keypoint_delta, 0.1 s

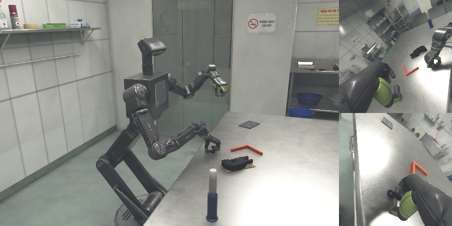R 245 753 1581, 1 100 0, 91 0 41, 7, tips 17 28 106, 18 57 108, 7 43 74, -10 40 66, -21 39 59. L 327 465 1818, 10 98 -19, -47 21 86, 11, tips 18 -28 106, 18 -66 108, 6 -43 74, -10 -40 66, -22 -39 59. Base. Camera 749, -1 30 95, 100 2 0

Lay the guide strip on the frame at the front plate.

R499503500503500501494500497t500500500i500495500m500500500r500500500l500500500 L500500500502499496498501504t500499500i500500500m500500500r500500500l500500500 B500500500
